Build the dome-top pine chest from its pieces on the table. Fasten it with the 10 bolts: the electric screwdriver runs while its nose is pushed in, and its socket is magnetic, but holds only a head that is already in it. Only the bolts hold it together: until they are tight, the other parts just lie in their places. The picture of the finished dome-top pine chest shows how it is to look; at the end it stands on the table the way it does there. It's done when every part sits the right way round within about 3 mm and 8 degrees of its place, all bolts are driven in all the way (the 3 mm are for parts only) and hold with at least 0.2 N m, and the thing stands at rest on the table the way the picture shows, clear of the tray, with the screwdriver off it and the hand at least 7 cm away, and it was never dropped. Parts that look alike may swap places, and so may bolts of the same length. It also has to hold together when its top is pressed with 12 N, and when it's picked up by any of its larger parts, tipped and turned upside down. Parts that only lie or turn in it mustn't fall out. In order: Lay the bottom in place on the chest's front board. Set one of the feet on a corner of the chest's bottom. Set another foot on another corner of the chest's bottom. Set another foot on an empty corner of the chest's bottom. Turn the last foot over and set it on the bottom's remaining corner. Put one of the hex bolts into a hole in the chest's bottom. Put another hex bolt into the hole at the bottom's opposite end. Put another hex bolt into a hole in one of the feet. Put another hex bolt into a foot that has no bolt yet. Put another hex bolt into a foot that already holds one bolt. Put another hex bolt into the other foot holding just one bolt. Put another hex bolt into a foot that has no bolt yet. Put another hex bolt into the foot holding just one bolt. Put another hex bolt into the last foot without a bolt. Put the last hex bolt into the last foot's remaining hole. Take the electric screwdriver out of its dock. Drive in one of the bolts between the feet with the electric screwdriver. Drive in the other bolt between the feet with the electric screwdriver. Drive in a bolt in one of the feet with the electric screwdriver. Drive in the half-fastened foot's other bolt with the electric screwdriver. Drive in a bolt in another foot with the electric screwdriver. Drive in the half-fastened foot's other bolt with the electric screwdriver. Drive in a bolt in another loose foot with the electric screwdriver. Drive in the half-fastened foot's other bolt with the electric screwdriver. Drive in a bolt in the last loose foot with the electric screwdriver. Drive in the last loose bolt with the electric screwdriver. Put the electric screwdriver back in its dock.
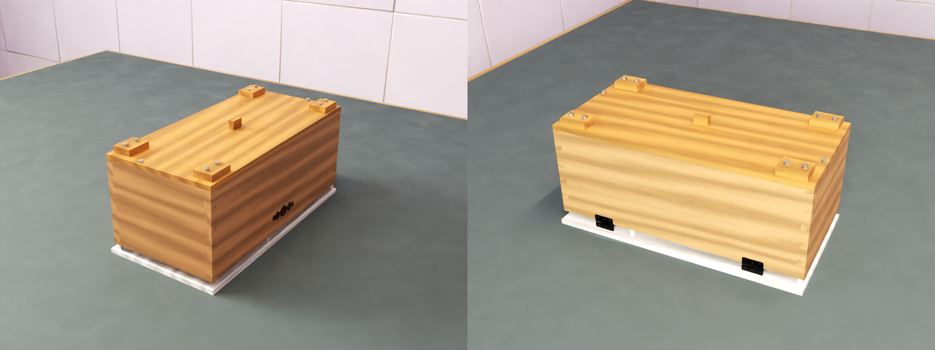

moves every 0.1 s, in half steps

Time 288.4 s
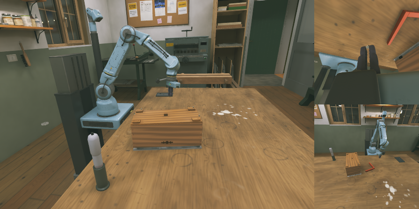C520 R518590529489599494549500413006e458493545

R520476401510520478500
R521478404510520478500
R524478402508520477500
R522476400507520479500
R524474402507520479500e501508460
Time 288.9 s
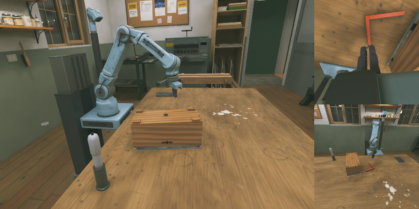C520 R525583499511599504529500404006e456492532

R526474403506520477500
R524476402504520476500
R520478401504520476500
R521480404504520478500
R524478402502520477500
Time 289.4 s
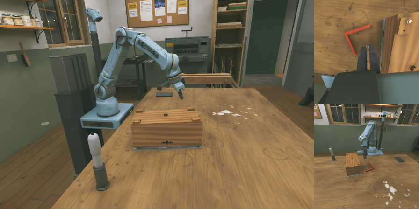C520 R531576472533594504510500401006e456496519

R526480403502520477500
R524480409501518479500
R518492432500512483500
R509512463499508491500
R505514485499504496500
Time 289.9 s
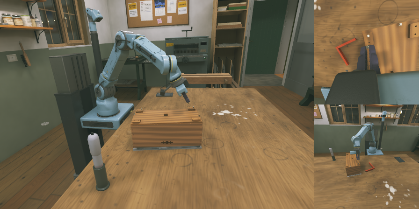C520 R536575454546589499498500400006e457501508

hold
hold
hold
hold
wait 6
R500504500
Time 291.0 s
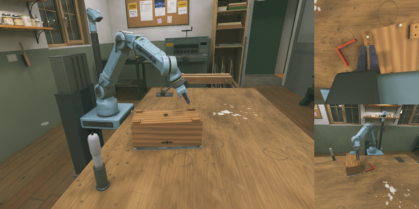C520 R536575453547588499498500400006e458501508

R502516501
R502526501
R504522501
R502514501
R503510499
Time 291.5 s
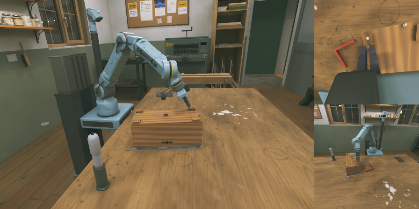C520 R537580454547588499498500400006e459503506

R501508498
hold
hold
hold
hold
